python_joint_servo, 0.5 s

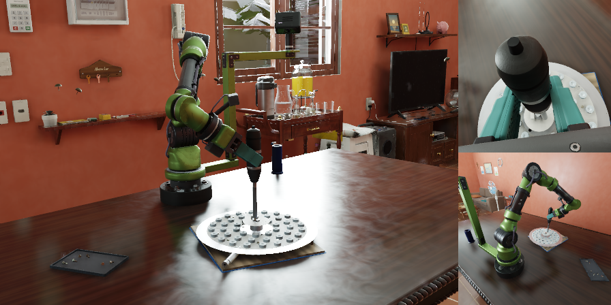R joints 10 26 -29 99 24 109 14, 408 -61 971, 22 76 -62, 96 -28 1, 37. Camera 1256 -786 1228, -77 60 -21, 62 79 -3
arm.servo_j([0.169, 0.451, -0.499, 1.731, 0.419, 1.895, 0.252])
arm.gripper.move(0.037)

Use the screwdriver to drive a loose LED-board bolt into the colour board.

arm.servo_j([0.169, 0.455, -0.498, 1.752, 0.427, 1.880, 0.239])
arm.gripper.move(0.000)
